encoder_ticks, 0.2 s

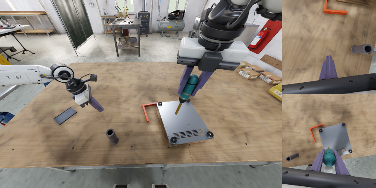R joints 117 42 -89 113 -71 99 -92, 399 -165 321, 13 -4 -99, -26 -96 0, 33. L joints 110 53 -124 104 -74 58 -22, 470 231 111, 6 -23 -97, -90 -43 5, 0. Torso joints 341. Base. Head 0 45. Camera 152 0 553, 71 0 -71, 0 -100 0
3385,2524,1040,3337,1240,3177,1002,33,3297,2653,635,3226,1204,2707,1795,0,341,0,0,2048,2048,2561

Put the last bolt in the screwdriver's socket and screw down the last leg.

3385,2524,1040,3337,1240,3177,1002,0,3287,2689,635,3177,1195,2752,1741,0,342,0,0,2048,2048,2561
